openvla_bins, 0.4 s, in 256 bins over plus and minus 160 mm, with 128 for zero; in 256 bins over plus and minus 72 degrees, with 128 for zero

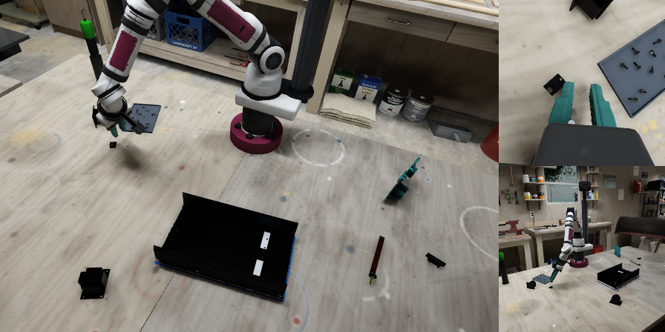R -389 -106 924, -30 27 92, 63 -67 40, 17. Camera 1432, 8 -69 -72

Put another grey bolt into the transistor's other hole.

138 115 137 155 110 81 55
